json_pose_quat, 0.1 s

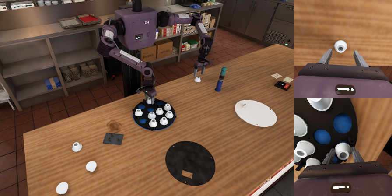R 469 -130 39, -5 12 -99, -99 -17 3, 54. L 417 395 74, 1 -4 -100, -5 -100 4, 70. Base. Camera 1357 -681 928, -66 39 -64, 51 86 0
{"right": {"position": [0.469, -0.130, 0.039], "rotation": [0.027, -0.762, 0.644, 0.058], "gripper": 0.054}, "left": {"position": [0.417, 0.395, 0.074], "rotation": [0.022, 0.999, -0.025, 0.006], "gripper": 0.070}, "base": [0.000, 0.000, 0.000]}

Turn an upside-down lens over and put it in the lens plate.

{"right": {"position": [0.469, -0.130, 0.040], "rotation": [0.029, -0.762, 0.644, 0.058], "gripper": 0.046}, "left": {"position": [0.414, 0.403, 0.072], "rotation": [0.001, 1.000, -0.025, 0.000]}}
